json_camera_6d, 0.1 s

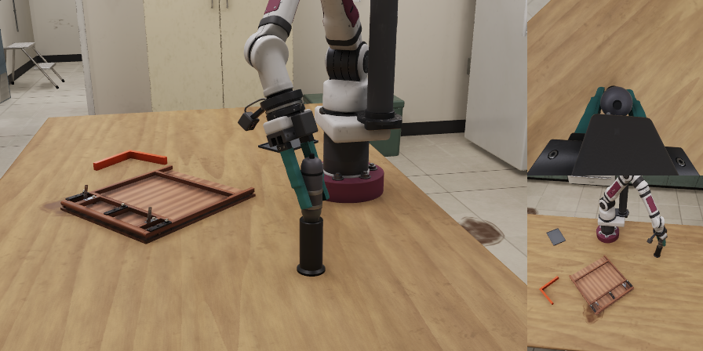R 80 35 1004, 31 95 5, -67 26 -70, 36. Camera 1254, -2 -95 -33
{"arm": {"position": [0.080, 0.035, 1.004], "rotation": [0.676, -0.189, -0.712, -0.666, 0.256, -0.701], "gripper": 0.036}}

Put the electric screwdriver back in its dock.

{"arm": {"position": [0.081, 0.035, 1.003], "rotation": [0.676, -0.191, -0.712, -0.666, 0.255, -0.701], "gripper": 0.066}}
